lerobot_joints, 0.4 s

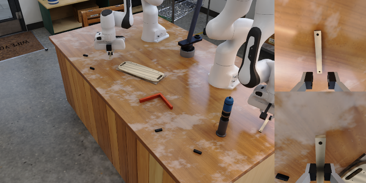R joints -9 18 22 147 -23 17 -22, 480 -230 59, 0 0 -100, -82 57 0, 12. L joints -56 13 -15 156 15 12 110, 164 736 59, 0 0 -100, 27 -96 0, 23. Camera 1173 1180 917, -43 -67 -60, -84 55 -2
{"right_j1.pos": -9.1, "right_j2.pos": 18.3, "right_j3.pos": 22.0, "right_j4.pos": 146.9, "right_j5.pos": -22.8, "right_j6.pos": 17.4, "right_j7.pos": -21.5, "right_grip.pos": 15, "left_j1.pos": -56.2, "left_j2.pos": 12.7, "left_j3.pos": -14.9, "left_j4.pos": 156.0, "left_j5.pos": 15.4, "left_j6.pos": 12.0, "left_j7.pos": 110.3, "left_grip.pos": 29}

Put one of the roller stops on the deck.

{"right_j1.pos": 6.8, "right_j2.pos": 18.9, "right_j3.pos": 19.0, "right_j4.pos": 143.9, "right_j5.pos": -18.2, "right_j6.pos": 19.1, "right_j7.pos": 11.5, "right_grip.pos": 0, "left_j1.pos": -56.2, "left_j2.pos": 12.7, "left_j3.pos": -14.9, "left_j4.pos": 156.0, "left_j5.pos": 15.3, "left_j6.pos": 12.1, "left_j7.pos": 110.3, "left_grip.pos": 29}
